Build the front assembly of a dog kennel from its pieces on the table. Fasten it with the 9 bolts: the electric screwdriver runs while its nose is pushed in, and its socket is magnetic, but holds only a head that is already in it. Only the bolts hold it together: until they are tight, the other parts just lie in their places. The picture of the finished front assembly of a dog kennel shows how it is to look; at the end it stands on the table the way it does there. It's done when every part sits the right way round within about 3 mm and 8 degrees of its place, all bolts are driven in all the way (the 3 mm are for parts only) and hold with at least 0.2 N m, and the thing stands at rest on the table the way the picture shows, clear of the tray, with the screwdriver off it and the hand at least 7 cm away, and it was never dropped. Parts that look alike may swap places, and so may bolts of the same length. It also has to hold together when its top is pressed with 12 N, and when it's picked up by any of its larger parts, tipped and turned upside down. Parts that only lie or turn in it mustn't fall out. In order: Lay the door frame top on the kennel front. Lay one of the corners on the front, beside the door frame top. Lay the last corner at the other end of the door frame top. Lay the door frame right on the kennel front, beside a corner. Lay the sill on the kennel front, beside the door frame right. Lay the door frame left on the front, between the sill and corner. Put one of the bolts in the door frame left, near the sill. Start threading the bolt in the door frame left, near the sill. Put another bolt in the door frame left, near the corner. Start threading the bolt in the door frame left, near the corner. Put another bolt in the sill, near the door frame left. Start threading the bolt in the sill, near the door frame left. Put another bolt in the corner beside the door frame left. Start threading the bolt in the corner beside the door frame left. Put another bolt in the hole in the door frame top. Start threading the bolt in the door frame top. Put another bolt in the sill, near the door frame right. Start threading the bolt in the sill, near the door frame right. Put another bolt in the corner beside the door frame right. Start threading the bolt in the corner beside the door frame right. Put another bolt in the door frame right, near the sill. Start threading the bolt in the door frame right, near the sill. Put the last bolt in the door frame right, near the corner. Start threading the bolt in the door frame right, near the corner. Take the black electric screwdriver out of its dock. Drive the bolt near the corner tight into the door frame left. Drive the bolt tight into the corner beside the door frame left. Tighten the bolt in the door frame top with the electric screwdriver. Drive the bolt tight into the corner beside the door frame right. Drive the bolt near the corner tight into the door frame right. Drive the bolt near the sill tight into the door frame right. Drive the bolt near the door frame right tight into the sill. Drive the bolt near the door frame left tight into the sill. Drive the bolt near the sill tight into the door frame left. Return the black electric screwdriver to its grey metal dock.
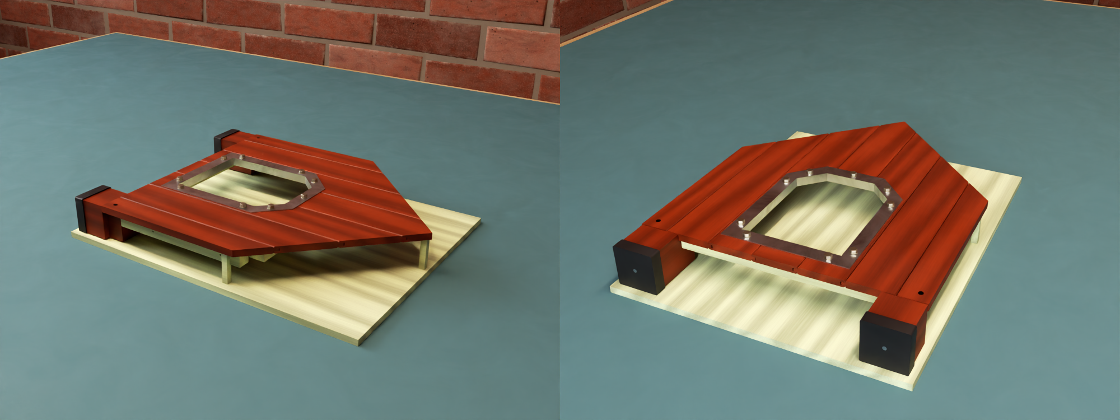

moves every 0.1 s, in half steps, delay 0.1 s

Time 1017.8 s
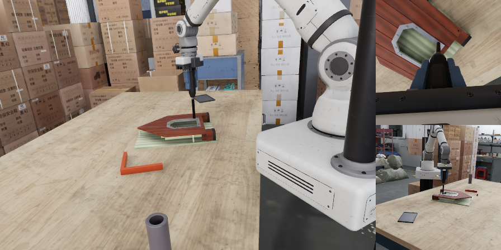C520 R503561527500600500572500569030e553456464

hold
hold
hold
hold
hold
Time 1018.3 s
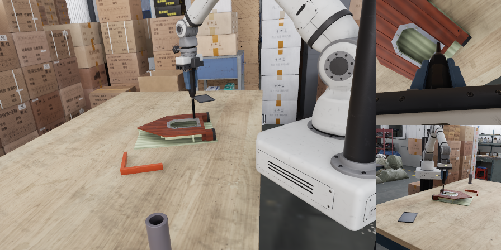C520 R503561527500600500572500570030e553456464

hold
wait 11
R500506500
R500504500
R500500500500498500500
R500498500
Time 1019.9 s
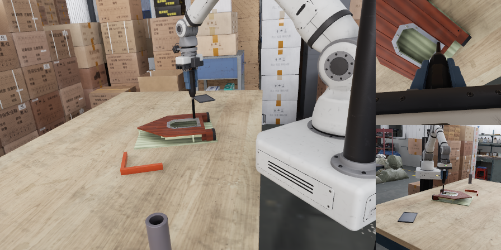C520 R503561528500600499572500569030e553456464

R500498500502496501500
R500498500
R500496500
R500492500500500500500
R498490499
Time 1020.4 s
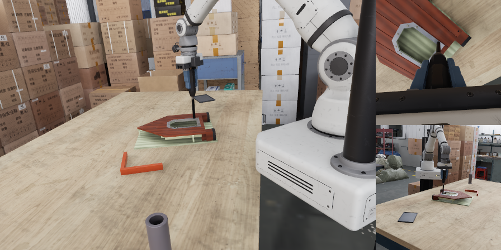C520 R503561527500600500571500571030e553456464

hold
hold
hold
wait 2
R503498499
R504492498500502500500
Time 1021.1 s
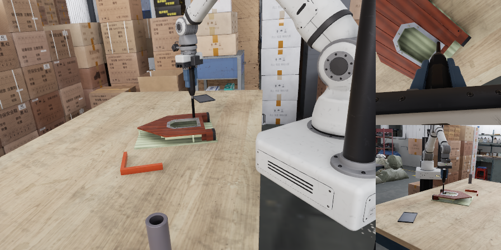C520 R502560527500600500571500571030e553456464

R508488496
R514488490500504500500
R519492486
R516494487
R512498489
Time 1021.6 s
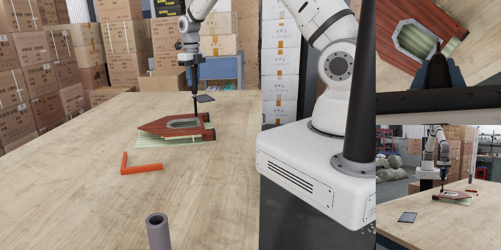C520 R505558525500600500572500569030e555453462

R506500494
hold
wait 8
R501500498
R499504497
R499506497
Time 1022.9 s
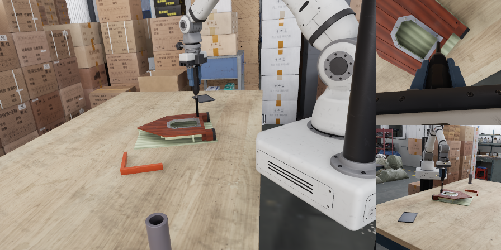C520 R507558524500600500572500569030e556452461

R499506497
R499506497
R499506497
R500506500
R500508500
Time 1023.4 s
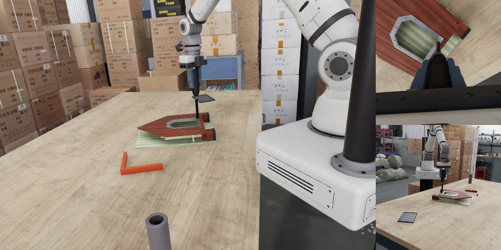C520 R506560524500600500572500569030e555452461

R500510500
R500510500
R500510500
R500510500
R501510498
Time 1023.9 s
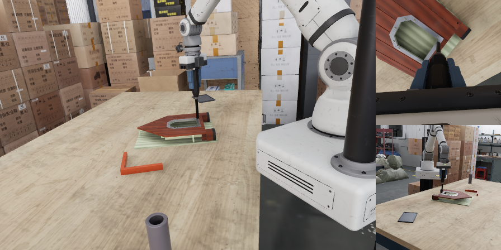C520 R506561524500600500572500569030e555453462

R501510498
R500510500
R498512499
hold
hold
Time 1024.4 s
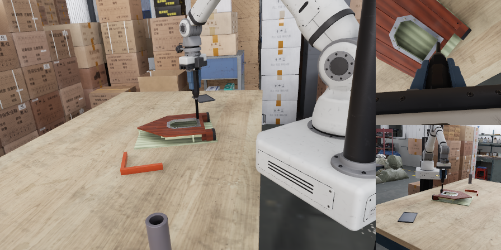C520 R506561524501600500572499569030e555453462

hold
hold
hold
hold
hold
